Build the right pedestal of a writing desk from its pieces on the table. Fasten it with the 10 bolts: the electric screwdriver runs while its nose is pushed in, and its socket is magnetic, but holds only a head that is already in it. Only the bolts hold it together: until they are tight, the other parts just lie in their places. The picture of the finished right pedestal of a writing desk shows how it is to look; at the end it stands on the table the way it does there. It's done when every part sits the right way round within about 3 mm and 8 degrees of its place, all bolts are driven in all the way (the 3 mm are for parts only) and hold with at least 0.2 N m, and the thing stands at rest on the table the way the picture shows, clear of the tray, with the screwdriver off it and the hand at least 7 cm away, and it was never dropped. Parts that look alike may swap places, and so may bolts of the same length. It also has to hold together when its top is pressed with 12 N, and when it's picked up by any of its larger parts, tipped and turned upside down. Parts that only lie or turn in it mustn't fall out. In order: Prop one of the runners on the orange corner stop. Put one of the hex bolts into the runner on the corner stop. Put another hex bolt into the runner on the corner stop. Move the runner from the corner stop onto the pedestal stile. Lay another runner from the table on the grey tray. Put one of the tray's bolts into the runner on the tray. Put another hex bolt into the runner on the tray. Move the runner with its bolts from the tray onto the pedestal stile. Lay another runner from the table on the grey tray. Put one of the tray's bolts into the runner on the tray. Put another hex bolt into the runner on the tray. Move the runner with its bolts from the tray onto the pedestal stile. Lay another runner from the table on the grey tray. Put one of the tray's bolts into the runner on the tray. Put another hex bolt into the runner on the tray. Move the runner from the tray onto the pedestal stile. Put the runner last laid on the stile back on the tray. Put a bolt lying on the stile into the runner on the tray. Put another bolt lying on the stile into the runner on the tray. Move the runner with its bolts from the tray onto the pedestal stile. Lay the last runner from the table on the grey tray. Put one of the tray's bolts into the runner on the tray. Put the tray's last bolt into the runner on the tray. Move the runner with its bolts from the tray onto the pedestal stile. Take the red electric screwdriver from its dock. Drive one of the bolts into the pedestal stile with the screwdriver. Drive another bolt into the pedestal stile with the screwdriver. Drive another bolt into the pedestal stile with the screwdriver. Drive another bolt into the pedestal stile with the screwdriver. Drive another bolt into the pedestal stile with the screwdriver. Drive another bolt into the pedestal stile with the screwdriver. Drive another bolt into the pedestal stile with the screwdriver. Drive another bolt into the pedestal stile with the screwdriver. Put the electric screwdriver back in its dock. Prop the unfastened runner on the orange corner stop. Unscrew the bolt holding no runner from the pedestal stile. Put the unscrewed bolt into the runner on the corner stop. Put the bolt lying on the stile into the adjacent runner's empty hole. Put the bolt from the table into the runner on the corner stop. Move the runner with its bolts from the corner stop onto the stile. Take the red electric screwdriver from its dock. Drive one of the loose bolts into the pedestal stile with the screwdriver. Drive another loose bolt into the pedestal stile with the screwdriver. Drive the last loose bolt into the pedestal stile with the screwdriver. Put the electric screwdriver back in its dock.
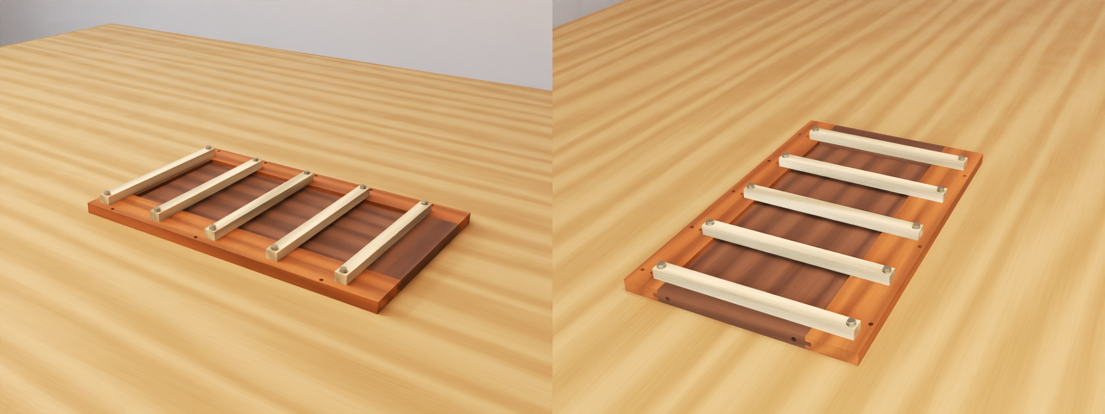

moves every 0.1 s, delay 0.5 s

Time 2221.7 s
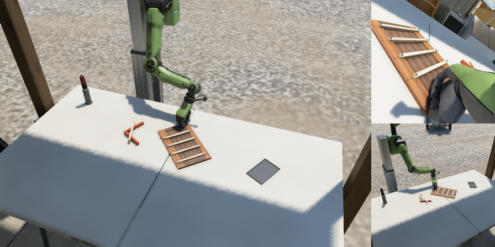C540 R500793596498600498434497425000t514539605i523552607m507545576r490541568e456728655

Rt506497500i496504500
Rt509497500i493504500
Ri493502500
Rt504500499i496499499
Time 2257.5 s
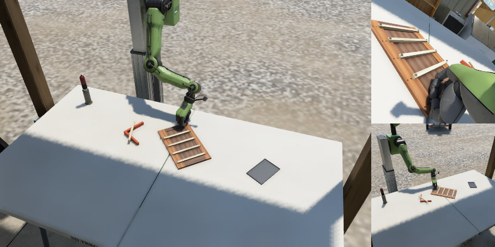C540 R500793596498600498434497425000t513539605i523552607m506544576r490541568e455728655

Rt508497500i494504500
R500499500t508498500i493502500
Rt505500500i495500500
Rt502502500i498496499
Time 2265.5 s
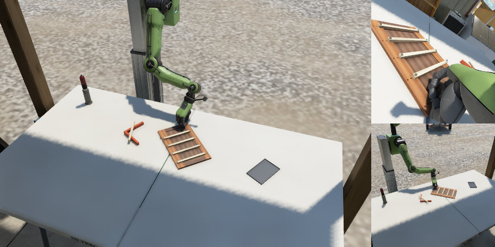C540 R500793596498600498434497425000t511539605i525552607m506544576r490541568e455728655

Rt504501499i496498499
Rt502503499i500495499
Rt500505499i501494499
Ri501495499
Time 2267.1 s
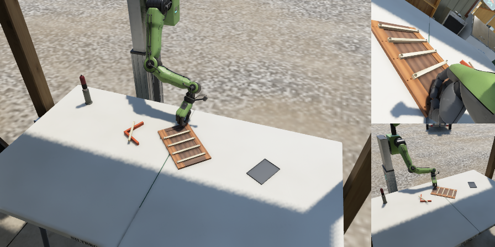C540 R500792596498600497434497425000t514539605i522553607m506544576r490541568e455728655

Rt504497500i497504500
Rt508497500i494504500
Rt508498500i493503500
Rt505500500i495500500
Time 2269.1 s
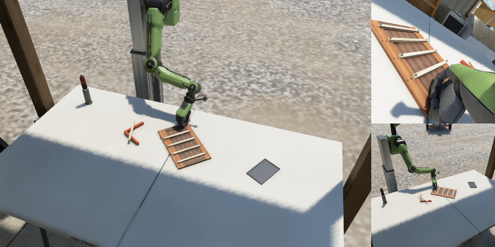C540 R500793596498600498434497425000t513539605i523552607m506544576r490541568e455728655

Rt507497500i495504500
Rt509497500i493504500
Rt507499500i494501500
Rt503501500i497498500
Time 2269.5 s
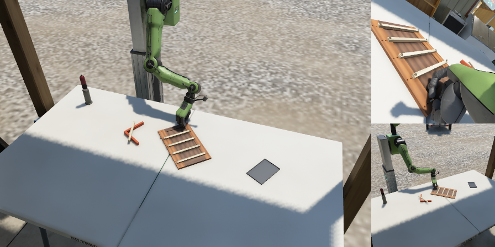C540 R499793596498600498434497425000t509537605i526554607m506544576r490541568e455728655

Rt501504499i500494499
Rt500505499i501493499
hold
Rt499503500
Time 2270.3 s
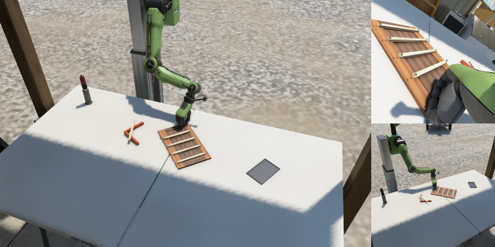C540 R499793596498600498434497425000t518537605i519554607m506544576r490541568e455728655

hold
Rt498504499i501496499
hold
Rt498499500i503500500
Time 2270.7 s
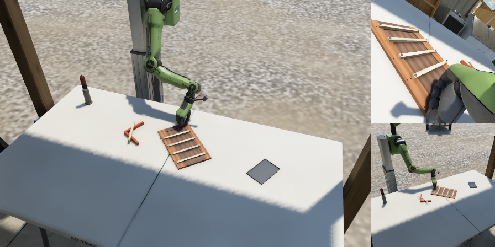C540 R500792596498600497434497425000t517537605i521554607m506544576r490541568e455728655

Rt496496501i503503501
Ri503504501
Rt500497500i501505500
Rt505497500i496505500
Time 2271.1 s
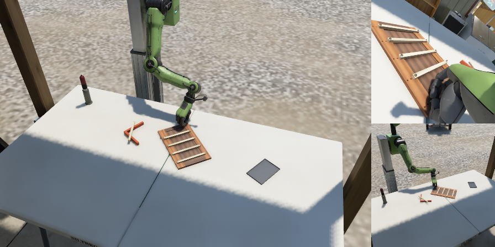C540 R500792596498600497434497425000t513539605i523552607m506544576r490541568e455728655

Rt508497500i493504500
Rt508498500i493502500
Rt505500499i496499499
Rt502503499i499495499
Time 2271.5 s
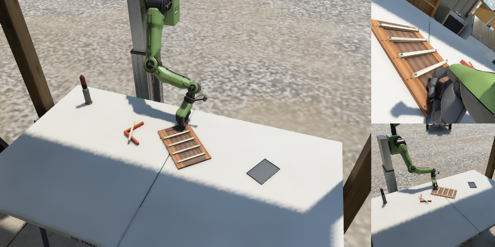C540 R499793596498600498434497425000t509536606i526555608m506544576r490541568e455728655

Rt500505499i500493499
Rt499505500i501494499
hold
hold
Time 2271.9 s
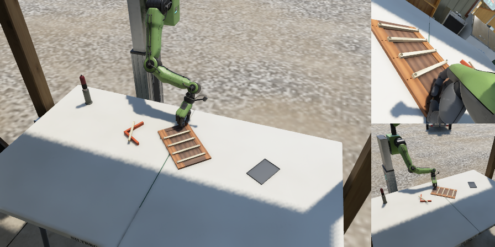C540 R499793596498600498434497425003t517534605i519559608m506544576r490541568e455728655

Rt498503499i501497499
Ri502496499
Rt497503499
Rt498503499i502496499
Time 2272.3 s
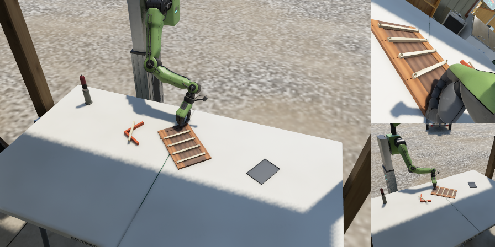C540 R499793596498600498434497425000t518537605i519554607m506544576r490541568e455728655

Rt498504499i502496499
hold
Rt498500501i502500500
Rt496497501i503503500
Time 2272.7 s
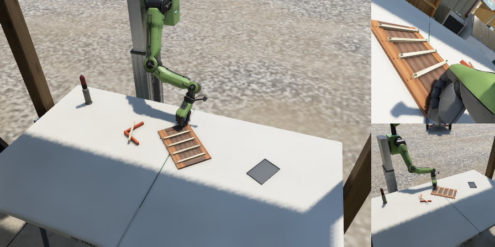C540 R500793596498600498434497425000t516538605i521553607m506544576r490541568e455728655

Rt495496500i503505500
R500500500t498497500
Rt503497500i498504500
Rt508497500i494504500
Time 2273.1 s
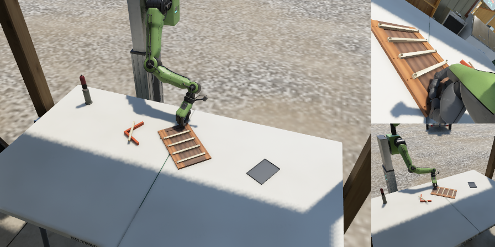C540 R500793596498600498434497425000t513540605i524551607m506544576r490541568e455728655

Rt509498500i492503500
Ri494500500
Rt503502500i498497500
Rt500504499i500494499
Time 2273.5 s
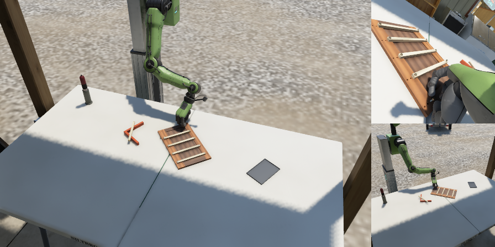C540 R499793596498600498434497425000t509536605i527556607m506544576r490541568e455728655

Rt500505499i501493499
Rt499504499
hold
Rt498503499i501496498
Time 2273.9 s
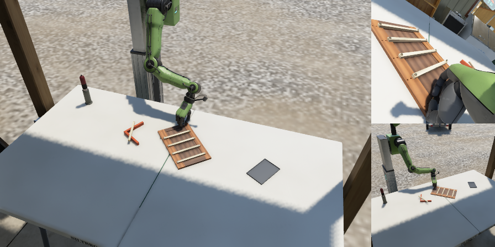C540 R500793596498600498434497425003t518534605i518558607m506544576r490541568e455728655

Rt498503499i502496498
Rt497503499
Rt497503499i502497499
Rt498504499i502496499
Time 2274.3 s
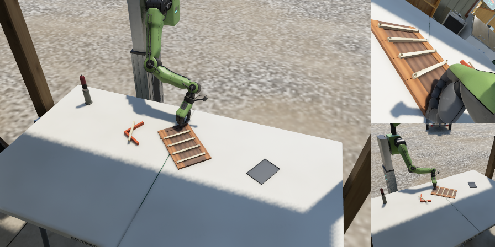C540 R500793596498600498434497425000t518537605i519554607m506544576r490541568e455728655

hold
Rt500503500
Rt497498501i502501500
Rt496496501i504503500
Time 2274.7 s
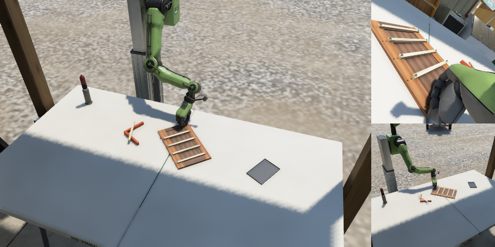C540 R500792596498600498434497425000t515538605i521553607m506544576r490541568e455728655

hold
Rt501496500i500504500
Rt505497500i495504500
Rt508497500i492504500
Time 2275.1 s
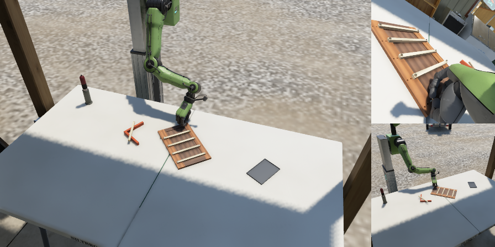C540 R500792596498600498434497425000t513540604i524552607m506544576r490541568e455728655

Rt507499500
Rt504501500i497498500
Rt502503499i500495499
Rt501505499i501493499
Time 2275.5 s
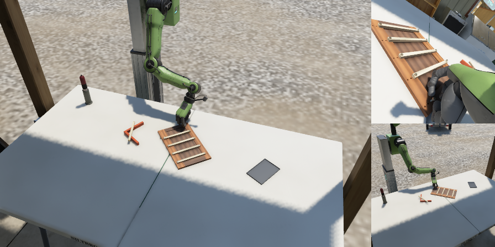C540 R500793596498600498434497425000t509536605i527555607m506544576r490541568e455728655

Rt499504499
hold
hold
Rt498503500i501497499
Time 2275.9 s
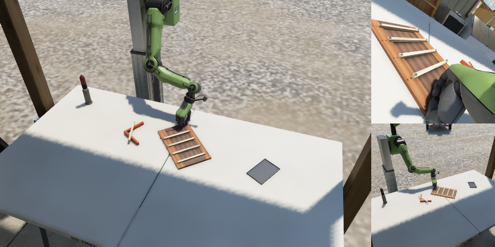C540 R500793596498600498434497425001t518535605i519558607m506544576r490541568e455728655

Ri502496499
Rt497503499
Rt498503499i502496499
Rt498504499
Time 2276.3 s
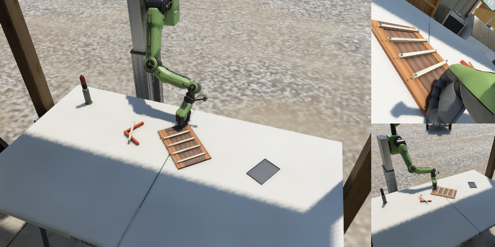C540 R500793596498600498434497425000t517537605i520554607m506544576r490541568e455728655

hold
Rt497499501i501501501
Rt495497501i503504501
Rt495496501i504505501
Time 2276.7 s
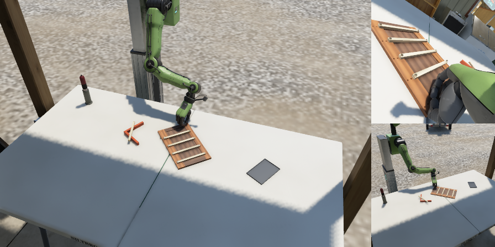C540 R500792596498600498434497425000t515539605i522553607m506544576r490541568e455728655

Rt499497500i502504500
Rt504497500i497504500
Rt508497500i493504500
Rt509498500i493503500
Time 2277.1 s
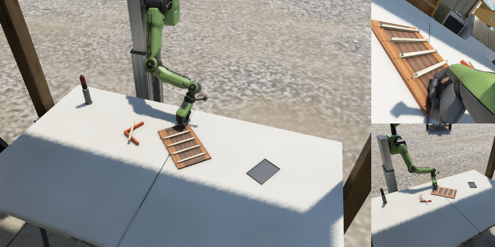C540 R500792596498600498434497425000t512539605i524551607m506544576r490541568e455728655

Ri496500499
Rt502502499i498496499
Rt500505499i500493499
Rt499505499i501493499
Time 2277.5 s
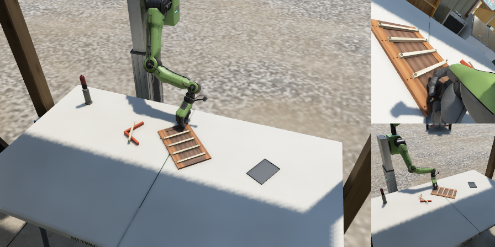C540 R499793596498600498434497425000t511535606i524557607m506544576r490541568e455728655

hold
Rt499503499
Rt498503499i501497499
Ri502497499
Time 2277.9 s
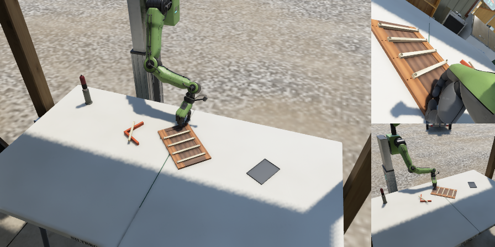C540 R500793596498600498434497425000t519535605i519557607m506544576r490541568e455728655

Rt498503499i502497499
Rt498503499i502496499
hold
Rt499503500i501496499
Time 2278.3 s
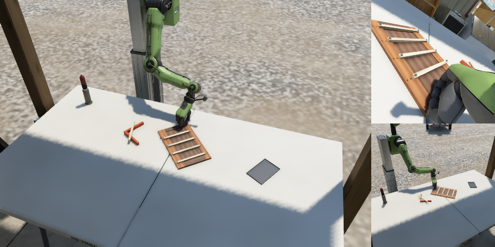C540 R500792596498600498434497425000t517537605i519554607m506544576r490541568e455728655

Rt498500501i502499500
Rt496498501i503501500
Rt495496500i503504500
Rt497497500i502504500
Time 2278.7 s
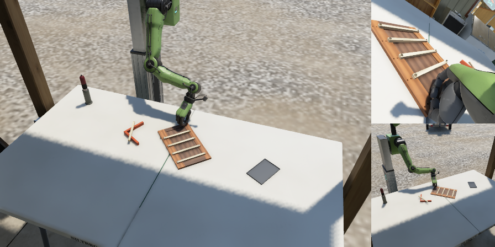C540 R500792596498600498434497425000t514539605i522552607m506544576r490541568e455728655

Rt502497500i499505500
Rt507497500i495504500
R500499500t509497500i493503500
Rt507499500i494501500
